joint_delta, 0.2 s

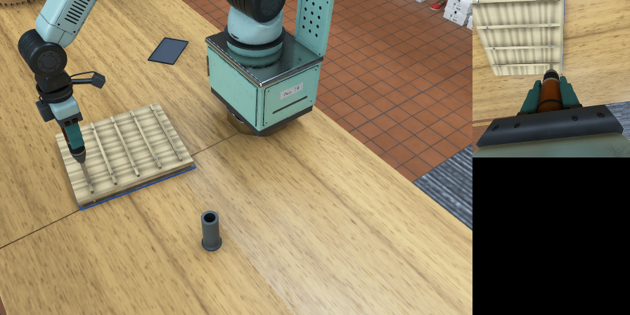R joints -4 43 -2 93 2 45 1, 530 -5 198, 0 0 -100, -1 100 0, 35. Camera 645 818 912, -39 -57 -73, -82 57 -1

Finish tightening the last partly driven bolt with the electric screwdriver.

R500502500502500495501465
